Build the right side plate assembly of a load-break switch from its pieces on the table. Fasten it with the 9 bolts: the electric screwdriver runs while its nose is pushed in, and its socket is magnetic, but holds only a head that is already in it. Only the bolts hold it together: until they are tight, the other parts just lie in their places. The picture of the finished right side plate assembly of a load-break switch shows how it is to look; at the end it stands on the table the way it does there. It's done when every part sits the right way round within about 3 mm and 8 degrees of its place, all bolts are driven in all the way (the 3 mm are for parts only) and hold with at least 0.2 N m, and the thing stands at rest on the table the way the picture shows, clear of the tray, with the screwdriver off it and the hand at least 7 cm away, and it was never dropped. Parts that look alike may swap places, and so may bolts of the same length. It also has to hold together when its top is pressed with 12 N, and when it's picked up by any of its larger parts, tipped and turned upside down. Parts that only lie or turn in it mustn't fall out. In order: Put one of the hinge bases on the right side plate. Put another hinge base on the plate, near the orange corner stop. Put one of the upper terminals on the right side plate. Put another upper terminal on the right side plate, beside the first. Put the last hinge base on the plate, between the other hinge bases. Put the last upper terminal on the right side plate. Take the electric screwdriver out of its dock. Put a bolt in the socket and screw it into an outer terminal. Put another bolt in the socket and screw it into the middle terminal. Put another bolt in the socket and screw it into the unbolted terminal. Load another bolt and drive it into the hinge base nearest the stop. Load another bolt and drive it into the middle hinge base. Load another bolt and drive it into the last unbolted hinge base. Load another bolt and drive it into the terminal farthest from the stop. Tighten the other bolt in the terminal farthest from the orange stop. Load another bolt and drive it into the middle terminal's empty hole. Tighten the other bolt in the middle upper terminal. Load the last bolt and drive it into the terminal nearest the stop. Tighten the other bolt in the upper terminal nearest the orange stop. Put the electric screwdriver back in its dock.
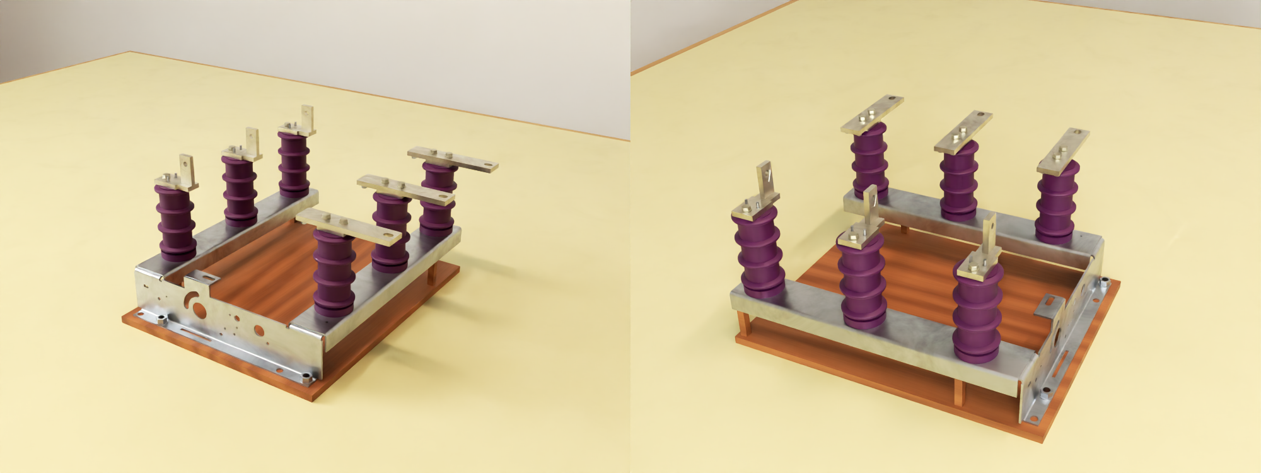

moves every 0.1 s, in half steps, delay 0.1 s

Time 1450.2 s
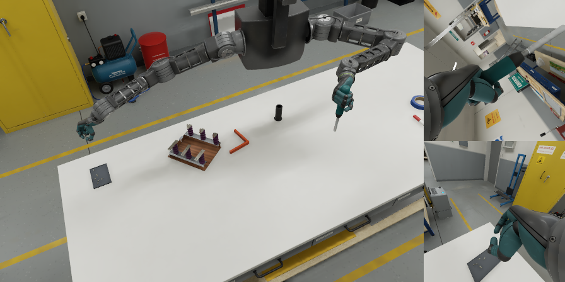C546 R323762518477592468415496552003t518534607i518560608m506543574r490540566e419717587 L614704483534504406594497534000t536437603i519465571m505466571r491469564e691704593

R500532500e500534498 L500532500
R500536498e500540498 L500536500m501489486e500538500
R500548498e500548500 L500546500
R500556500e498556500 L500552500e500554500
R500560500e499562502 L502558500e500560500
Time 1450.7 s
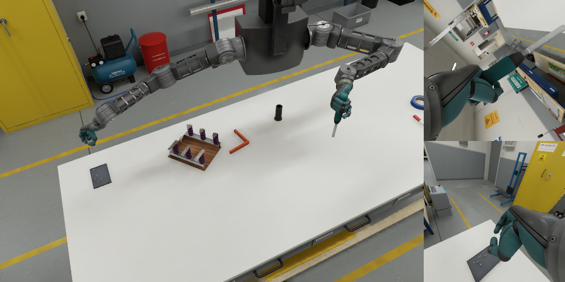C546 R323771518477592468415496552003t518534607i518560608m506543574r490540566e419727587 L614714483534504406594497534000t536437603i519465571m506466571r491469564e691714593

R500564498e497568503 L500566500e502564500
R500568498e495574503 L500568500i502492486e501568498
R500572498e493578504 L500570500m500489486e501572498
R500576498e489580507 L500574500e503574495
R500576498e486584510 L500574500e505574495
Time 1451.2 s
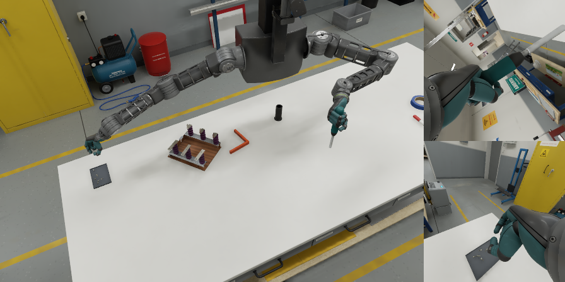C546 R323790518477592468414496552003t518534607i518560608m506543574r490540566e421744586 L614732483534504406594497534000t536437603i520464571m506466571r491469564e690733594

R498574499e480586511 L500574500e506574492
R498570499e477588514 L500570500m499489486e508572490
R497568497e473588515 L500566500e510570489
R497564497e469586518 L500562500e511566487
R497558497e467584518 L500558500e513560485
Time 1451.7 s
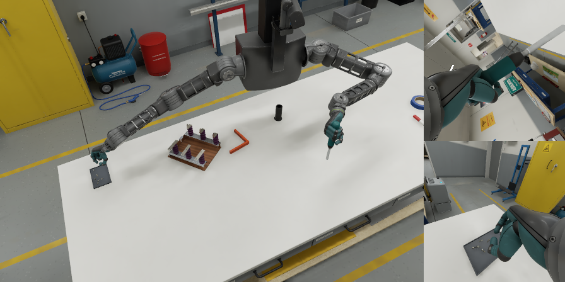C546 R323810518476591467414496551003t518534607i518560608m506543574r490540566e423762585 L614752483534504406594497534000t536437603i520465571m505466571r491469564e689752595

R497552497e465582519 L502552500e515556484
R497546495e464576521 L502544500e517550484
R497538495e462566522 L502534500e516540482
R497528495e462558522 L500526500e516530482
R497518497e464548519 L500518500e515522484
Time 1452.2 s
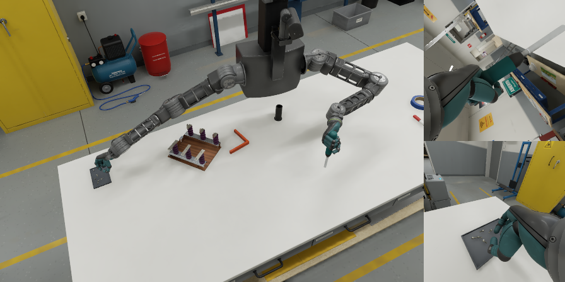C546 R324823518476591467414496551003t518534607i518560608m506543574r490540566e423775584 L614766483534503406594497534000t536437603i520465571m505466571r491469564e689766595

R495508497e467534518 L500508500e513512486
R497502497e471522515 Le512504489
Re476516512 Le508500492
Re482510509 Lm500489486
Le503498497
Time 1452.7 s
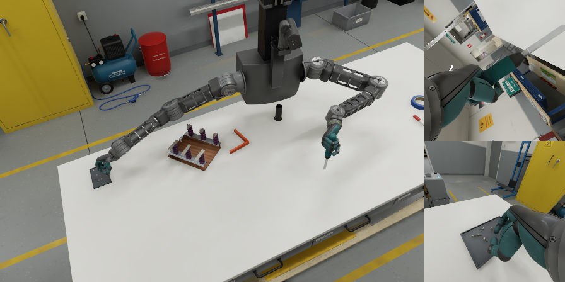C546 R323826518476592468415496552003t518534607i518560608m506543574r490540566e420780586 L614768483534503406594497534000t536437603i520465571m505466571r491469564e690769593

hold
hold
hold
hold
hold
